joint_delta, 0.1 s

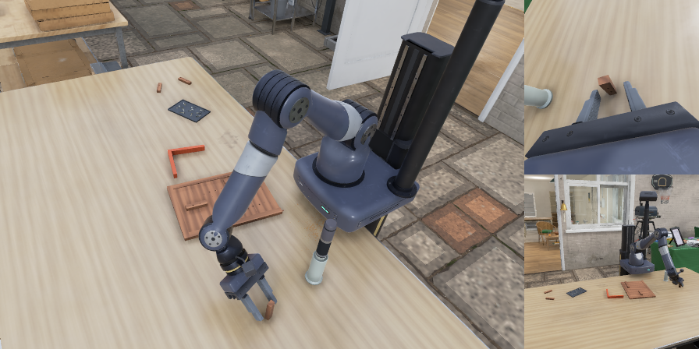R joints -10 63 82 54 59 -139, 477 234 796, -24 67 -70, 94 34 0, 46. Torso joints 500. Base. Camera 780 566 1641, -44 -59 -68, -84 54 8

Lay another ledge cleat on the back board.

R500500499499501501486
